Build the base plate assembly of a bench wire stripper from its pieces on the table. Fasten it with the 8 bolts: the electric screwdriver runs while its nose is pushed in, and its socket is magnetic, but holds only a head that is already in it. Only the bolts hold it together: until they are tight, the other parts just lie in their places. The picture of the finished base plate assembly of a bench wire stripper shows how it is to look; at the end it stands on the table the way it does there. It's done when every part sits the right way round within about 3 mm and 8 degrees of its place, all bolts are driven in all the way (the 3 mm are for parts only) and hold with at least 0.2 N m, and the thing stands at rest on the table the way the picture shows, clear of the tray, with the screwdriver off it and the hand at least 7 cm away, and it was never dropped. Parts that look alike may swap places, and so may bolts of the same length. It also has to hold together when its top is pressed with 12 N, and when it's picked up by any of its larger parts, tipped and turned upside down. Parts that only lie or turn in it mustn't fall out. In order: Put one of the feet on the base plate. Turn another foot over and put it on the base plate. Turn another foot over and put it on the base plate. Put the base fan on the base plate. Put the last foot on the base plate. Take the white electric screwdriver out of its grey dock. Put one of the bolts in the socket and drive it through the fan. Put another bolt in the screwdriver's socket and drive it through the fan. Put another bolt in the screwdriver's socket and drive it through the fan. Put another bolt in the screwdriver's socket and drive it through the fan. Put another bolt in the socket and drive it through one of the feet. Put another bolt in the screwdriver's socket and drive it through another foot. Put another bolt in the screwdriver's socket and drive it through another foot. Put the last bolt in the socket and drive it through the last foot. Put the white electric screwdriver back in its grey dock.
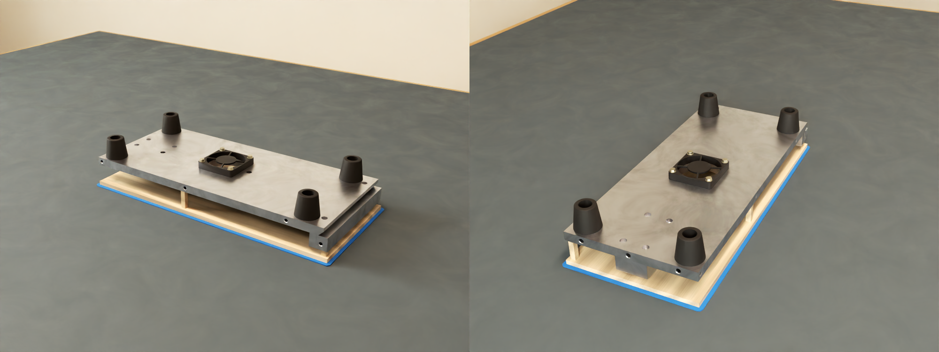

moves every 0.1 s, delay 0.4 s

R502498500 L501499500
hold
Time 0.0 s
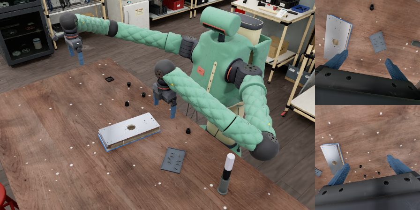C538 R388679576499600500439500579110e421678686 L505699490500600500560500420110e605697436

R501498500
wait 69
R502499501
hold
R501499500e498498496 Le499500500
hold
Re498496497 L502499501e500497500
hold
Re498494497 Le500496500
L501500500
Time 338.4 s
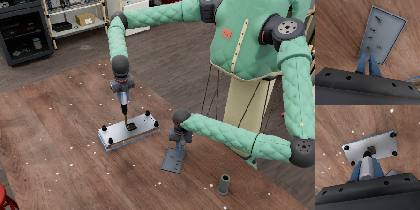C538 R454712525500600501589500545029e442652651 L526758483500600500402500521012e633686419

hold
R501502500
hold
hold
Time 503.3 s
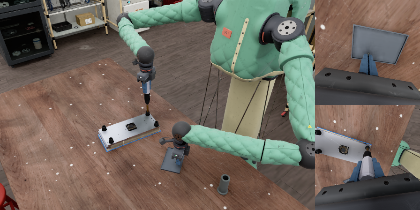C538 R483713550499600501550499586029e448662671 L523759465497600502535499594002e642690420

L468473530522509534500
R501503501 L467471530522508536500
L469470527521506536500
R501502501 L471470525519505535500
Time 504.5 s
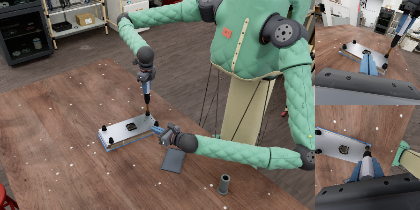C538 R483713550499600501550499586029e448662671 L491728493425516564565500576002e658720441

hold
hold
hold
hold
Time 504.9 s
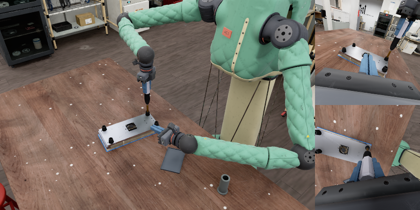C538 R483713550499600501550499586029e448662671 L490727494424513564565501576002e658724445

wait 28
R501501500
R501499500
R501496500
R502490500
R502483500
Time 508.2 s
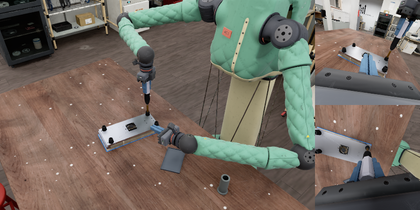C538 R483713550499600501551499586029e448662671 L490727494424513564565501576002e657724445

R502475496
R501471489
R502469479 L501499500
R505468468
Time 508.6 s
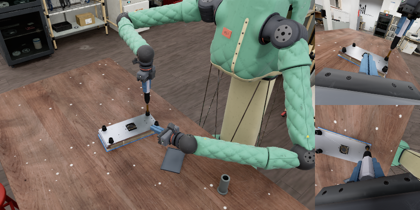C538 R483710550500600501551499586029e448661671 L490727494424513564565500576002e658724445

R507470460
R507471454
R507471453e494491444
R506470452e495485444
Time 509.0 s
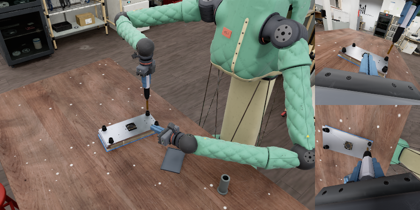C538 R483698543499600501551500586029e446658665 L490727494424513564565501576002e658724445

R506472455e495473449
R507475456e497473451
R506479459
R506487465
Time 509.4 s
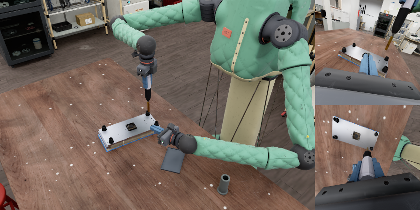C538 R486687524500600501551499586029e442655642 L490727494424513564565500576002e657723445

R506494471
R506499476
R505501482
R503500488
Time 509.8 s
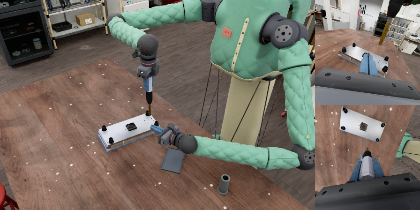C538 R488678505499600501551499586029e441645622 L490727494424513564565501576002e658723445

R502498494
R501498499
R500498501
hold
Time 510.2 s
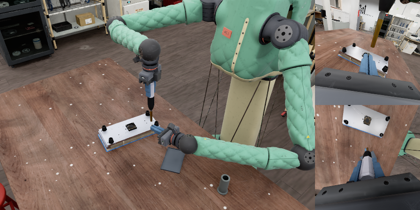C538 R490678495499600501551499586029e443645611 L490727494424513564565500576002e658723445

hold
hold
hold
hold
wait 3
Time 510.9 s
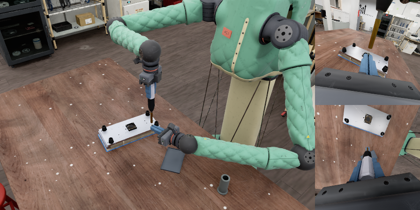C538 R490679493499600501551500586029e443645609 L490727494424513564565501576002e658723445

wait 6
R501498502
R501499502
R501501502
R501503501
R501504501
R501503502
hold
R500499501
R499498500499492500500
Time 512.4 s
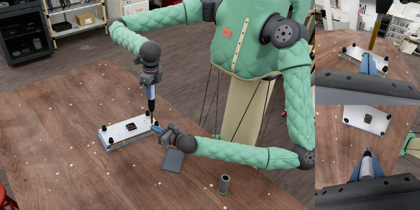C538 R491680493499600501551500586029e444645609 L490727494424513564565501576002e658723445

R499498500500482500500
R500498501500477500500
R502498501500476500500
R503498502500475500500
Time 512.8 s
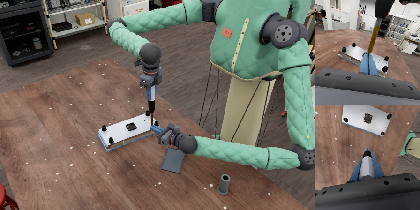C538 R491681493499600501551500586029e444646609 L490727494424513564565501576002e658723445

R502498503500475500500
R500498504499475500500
R499498504499475500500
R498497502500476500500 L500498502
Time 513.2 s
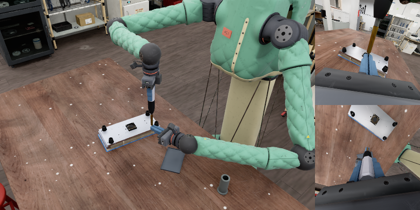C538 R491682493499600500522500598029e444646609 L490727494424513564565501576002e658723445

R499497500500476500500
R500498499500476500500
R501498500500475500500
R501498502500475500500
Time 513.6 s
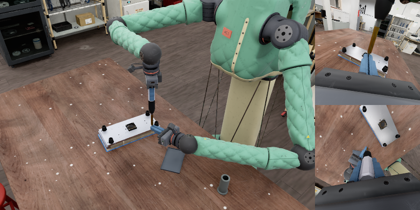C538 R491682494499600499485501599029e443645610 L490727494424513564565501576002e658723445

R501498503500476500500
R501498503500490500500
R501498503500506500500
R501499502500509500500
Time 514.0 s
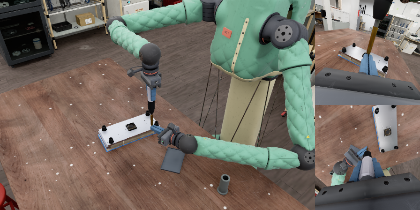C538 R491682493499600499451500587029e443644609 L490727494424513564565500576002e658723445

R501498502500505500500
hold
hold
hold
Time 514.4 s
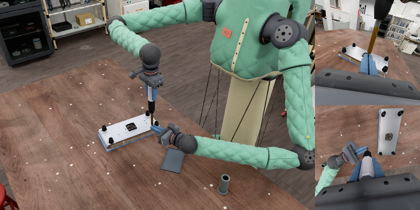C538 R491682494499600499438500578029e443644610 L490727494424513564565501576002e658723445

hold
R500498501
R500498501500501500500
R499498501500509500500
R499498501500519500500
R500498501500524500500
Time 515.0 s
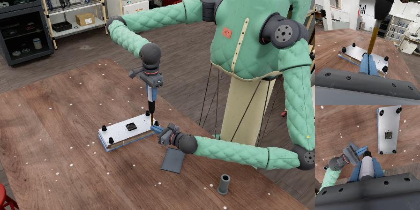C538 R491682494499600499441500581029e443644610 L490727494424513564565501576002e658723445

R502498501500525500500
R503498502500524500500
R503498503500524500500
R501499504500525499500
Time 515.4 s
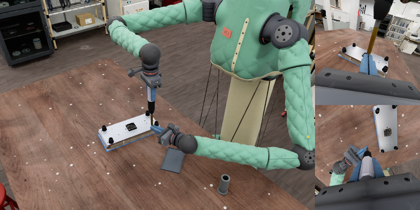C538 R491682493499600500457500590029e443644610 L490727494424513564565501576002e658723445

R499499504500525499500
R499499502500524499500
R499499500501524500500
R500499499501525500500
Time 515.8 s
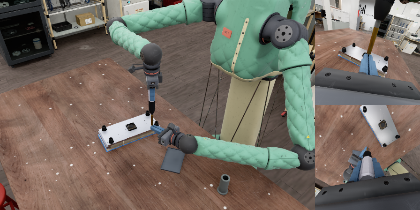C538 R491682494498600500493500600029e443645609 L490727494424513564565501576002e658723445

R501499500500524500500
R502499502500524500500 L501498501500500501500
R502499503500522500500
R501499503500509500500
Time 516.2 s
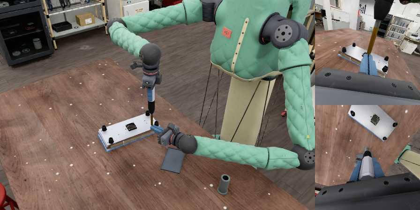C538 R491682493499600500529500596029e444646609 L490727494424513564565500576002e658723445

R500498503500494500500
R500498502500491500500 L500497501
hold
hold
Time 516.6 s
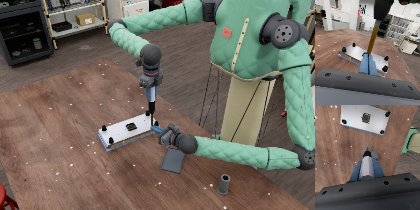C538 R491683493499600501559500581029e444648609 L490727494424513564565501576002e658724445

hold
hold
hold
R501498502
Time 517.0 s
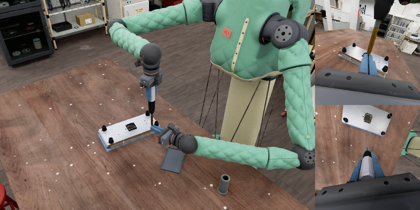C538 R491682493499600500551500586029e444647609 L490727494424513564565501576002e658723445

R501497502500497500500
R500497501500488500500
R499498500501480500500
R500499500500476500500
R502499501500475500500
R503499503500476500500
R502498504500476500500
